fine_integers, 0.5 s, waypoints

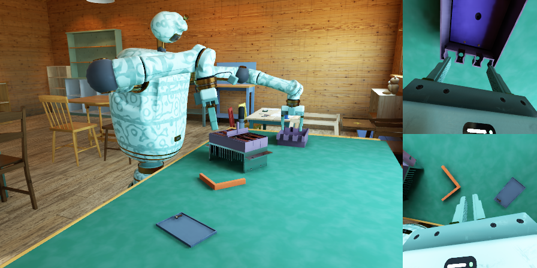R 453 -288 252, 16 8 -98, 43 -90 0, 14. L 598 444 104, 0 0 -100, 100 -1 0, 81. Base. Camera 800 -1144 445, -41 88 -23, 91 41 -1
45281,-28822,25225,-30147,-6779,-2687,1355,59835,44397,10395,-22341,-22078,-27,8060,0,0,0

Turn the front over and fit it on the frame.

45270,-28817,25231,-30150,-6778,-2691,1355,59784,44392,5424,-22339,-22098,-46,8060,9,-2,0
